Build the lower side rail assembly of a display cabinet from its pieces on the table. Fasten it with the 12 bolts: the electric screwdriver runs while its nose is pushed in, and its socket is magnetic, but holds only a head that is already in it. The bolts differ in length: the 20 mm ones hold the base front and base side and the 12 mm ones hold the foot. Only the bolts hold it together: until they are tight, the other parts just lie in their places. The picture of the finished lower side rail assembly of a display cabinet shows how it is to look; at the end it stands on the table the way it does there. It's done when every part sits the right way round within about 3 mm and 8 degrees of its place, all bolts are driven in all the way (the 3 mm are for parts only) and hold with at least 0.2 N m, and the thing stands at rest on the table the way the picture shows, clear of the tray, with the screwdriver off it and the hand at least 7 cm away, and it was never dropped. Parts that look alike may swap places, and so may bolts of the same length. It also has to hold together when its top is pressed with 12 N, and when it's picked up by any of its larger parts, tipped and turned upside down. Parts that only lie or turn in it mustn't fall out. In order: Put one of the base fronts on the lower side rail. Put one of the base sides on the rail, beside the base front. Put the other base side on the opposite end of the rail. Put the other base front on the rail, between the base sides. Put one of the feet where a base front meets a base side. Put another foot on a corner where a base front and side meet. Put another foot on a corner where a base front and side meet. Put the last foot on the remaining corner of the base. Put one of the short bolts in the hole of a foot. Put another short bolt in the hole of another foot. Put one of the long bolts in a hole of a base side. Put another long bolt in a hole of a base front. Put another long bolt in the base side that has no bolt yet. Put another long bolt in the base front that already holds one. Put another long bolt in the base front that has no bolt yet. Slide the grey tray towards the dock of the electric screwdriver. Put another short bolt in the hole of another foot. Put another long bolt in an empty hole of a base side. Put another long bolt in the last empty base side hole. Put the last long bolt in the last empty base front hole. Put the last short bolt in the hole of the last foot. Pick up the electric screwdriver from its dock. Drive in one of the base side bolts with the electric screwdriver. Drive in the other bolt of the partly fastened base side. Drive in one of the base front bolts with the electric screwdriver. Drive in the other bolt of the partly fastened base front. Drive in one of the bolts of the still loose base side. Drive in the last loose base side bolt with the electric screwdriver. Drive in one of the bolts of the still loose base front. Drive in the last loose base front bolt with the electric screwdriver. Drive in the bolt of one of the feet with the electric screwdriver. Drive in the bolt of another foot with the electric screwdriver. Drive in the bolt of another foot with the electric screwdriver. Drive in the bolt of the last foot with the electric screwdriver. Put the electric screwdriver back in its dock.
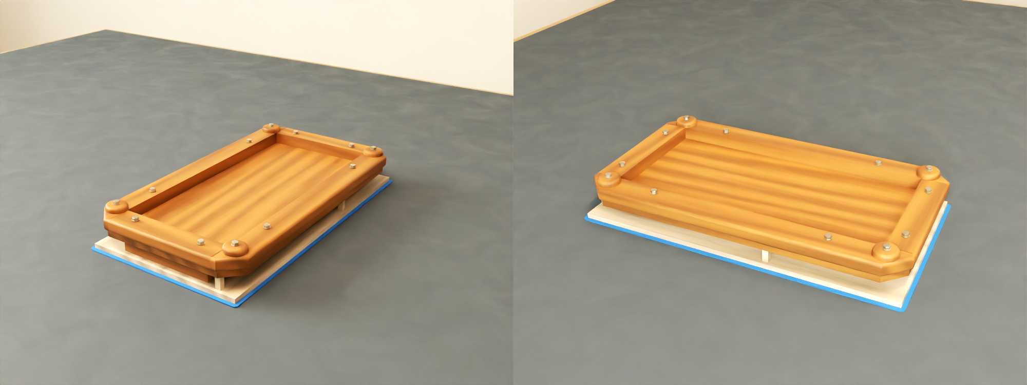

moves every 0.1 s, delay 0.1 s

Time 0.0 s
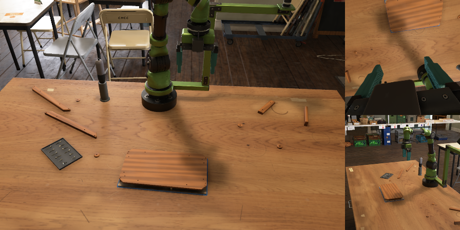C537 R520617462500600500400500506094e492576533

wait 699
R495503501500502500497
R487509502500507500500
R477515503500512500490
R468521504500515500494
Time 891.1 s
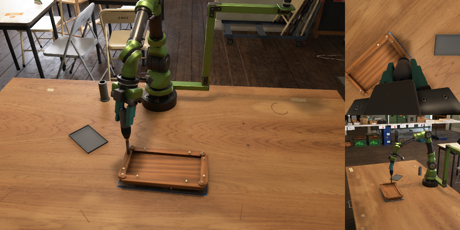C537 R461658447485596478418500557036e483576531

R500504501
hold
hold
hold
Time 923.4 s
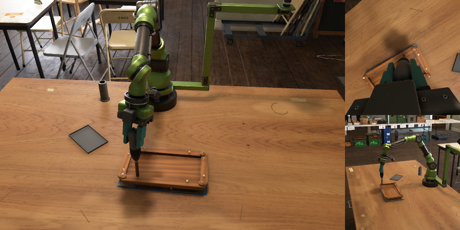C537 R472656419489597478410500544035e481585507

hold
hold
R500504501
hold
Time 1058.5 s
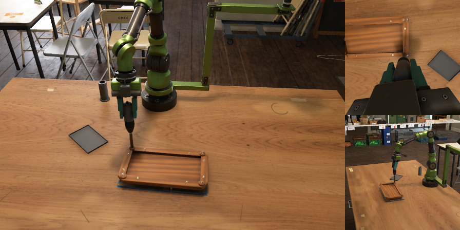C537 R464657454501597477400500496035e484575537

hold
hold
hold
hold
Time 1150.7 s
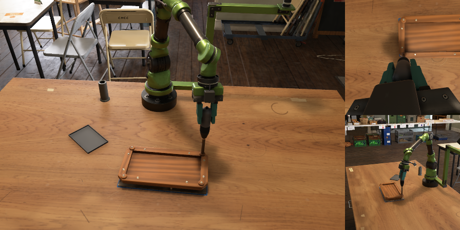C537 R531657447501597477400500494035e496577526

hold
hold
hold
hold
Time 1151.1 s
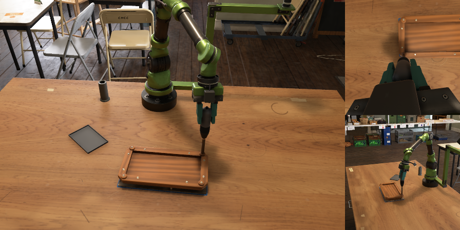C537 R531657447501597477400500494035e496577526

hold
hold
hold
hold
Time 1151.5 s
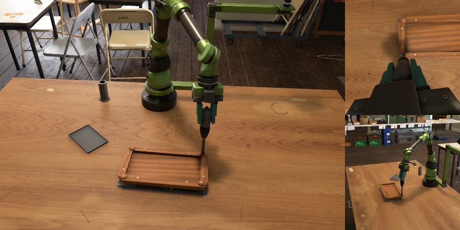C537 R531657447501597477400500494035e496577526

hold
hold
hold
hold
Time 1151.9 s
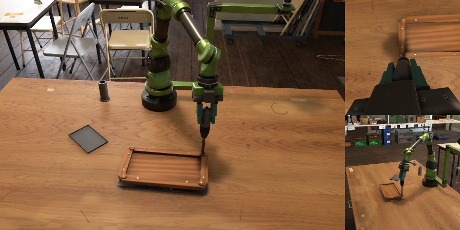C537 R531657447501597477400500494035e496577526

hold
R500500500
R500497499
R500494499
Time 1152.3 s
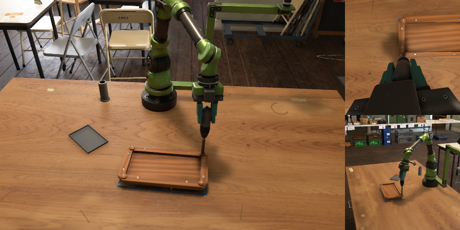C537 R531657447501597477400500494035e496577526

R499490500
R493486503500502500500
R485486505500504500500
R472490510500507500500
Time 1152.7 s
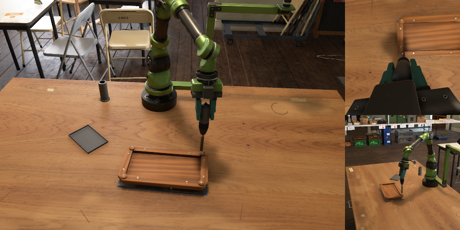C537 R527652448500598478400500497035e495577529

R460493515500511500500
R454494519500513500500
R452495519500513500500
R451495519500514500500
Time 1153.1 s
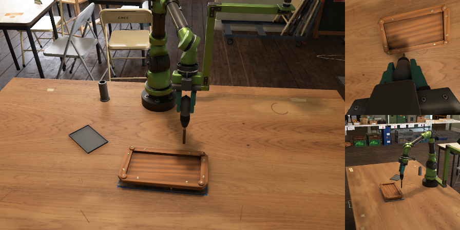C537 R510650454497597478401500513035e490575537

R449495519500515500500
R449495517500516500500
R449494513501517500500
R448494511501518501500
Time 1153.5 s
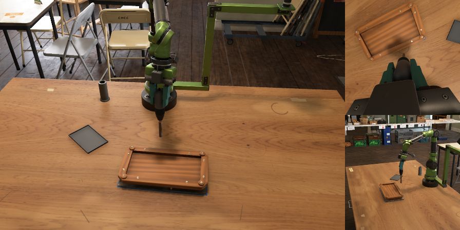C537 R485648462492598480408500539035e485574549

R447494511500519501500
R448495513500519500500
R450494515500519500500
R452494519500519500500
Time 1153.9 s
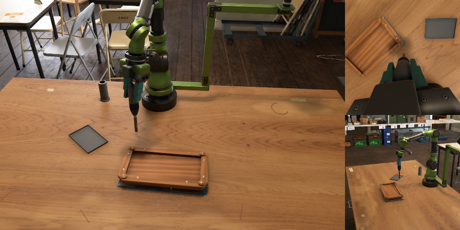C537 R461646467486598483423500564035e485574551

R453494522500519500500
R454493525500519501500
R455493527500519501500
R458494532500519500500
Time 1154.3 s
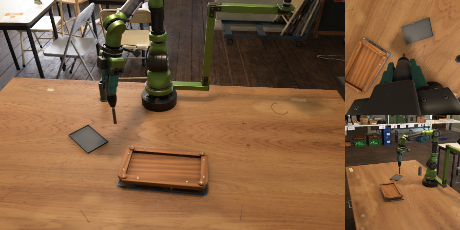C537 R440643477482598488445500583035e485575553

R462494538500519500500
R466494541500520500500
R469494542501520500500
R475494546501519500500
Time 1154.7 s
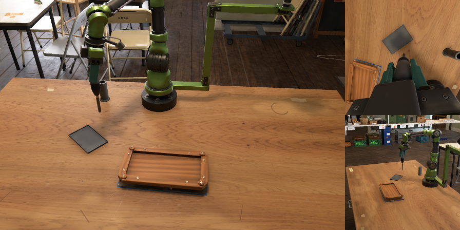C537 R424641495479598494473500596035e486575557

R481493549500520501500
R486493551500520501500
R490493552500520500500
R495493553500520500500
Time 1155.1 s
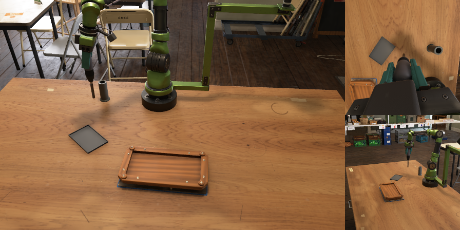C537 R417639515478597499499500600035e489576563

R499493553501520500500e514506518
R503493552501521500500
R507493550500521500500
R508495543500518500500
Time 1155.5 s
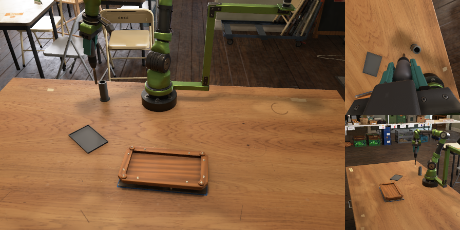C537 R417636538479597507531500595035e496579571

R507498534500514499500
R505503520500508499500
R502508508501503500500
R501507501
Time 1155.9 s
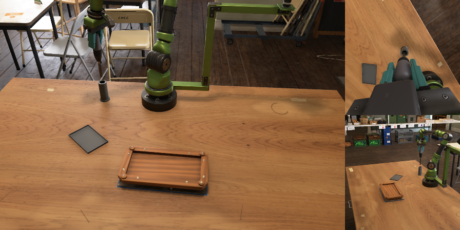C537 R419637551481598510547500588035e502581574

R500504499500500500500
hold
R500500500
hold
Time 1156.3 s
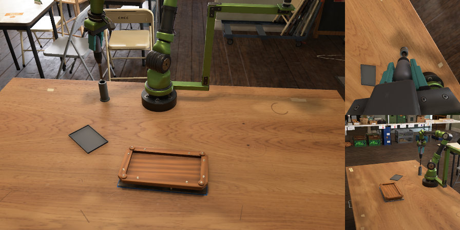C537 R419638551481598510547500588035e502581574

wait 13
R500500500
R500503500
R501506499
R501508499
R500510500
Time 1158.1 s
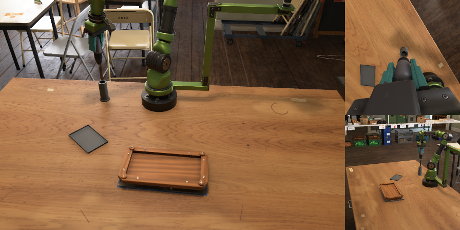C537 R419640551481598510547500588035e502581574

R500514501
R500518500e497501503
R500521499
R500523500
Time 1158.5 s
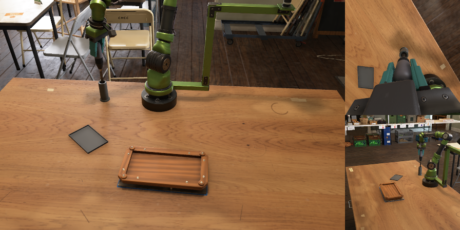C537 R419647551481598510547500588035e501581575

R500522500
R501520500
R501516500
R500512500
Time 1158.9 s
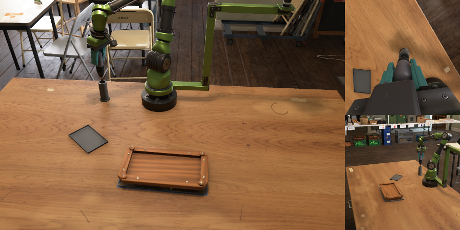C537 R419658551481598510547500588035e499580574

R500509500
R500506500
hold
hold
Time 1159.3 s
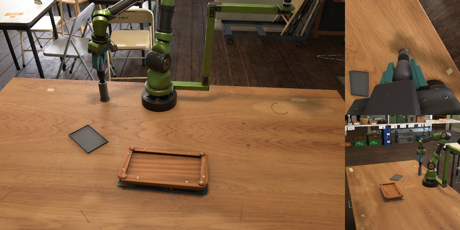C537 R419662551481598510547500588035e498580573

hold
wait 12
R500500500
R500502500
R500504500
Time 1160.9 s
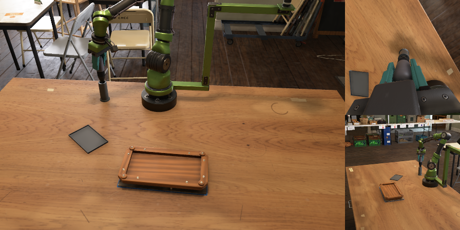C537 R419662551481598510547500588035e498580573

R500504500
R500503500
R500503500
R500504500
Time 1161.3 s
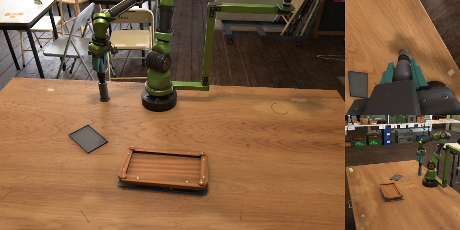C537 R419664551481598510547500588035e497579572

R500503499
R500502499
R501501500
hold
